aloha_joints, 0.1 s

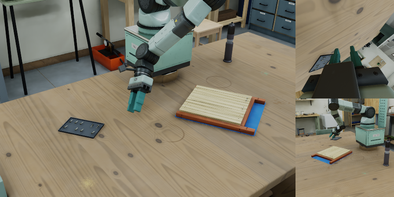R joints -1 70 -43 137 -7 -58 -84, 313 -352 85, 44 -59 -68, 87 9 48, 32. Camera 1258 -960 778, -71 50 -50, 58 82 0
[-0.014, 1.226, -0.752, 2.399, -0.123, -1.011, -1.458, 0.34]

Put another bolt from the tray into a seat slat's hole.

[0.026, 1.356, -0.818, 2.376, -0.105, -1.130, -1.552, 0.34]
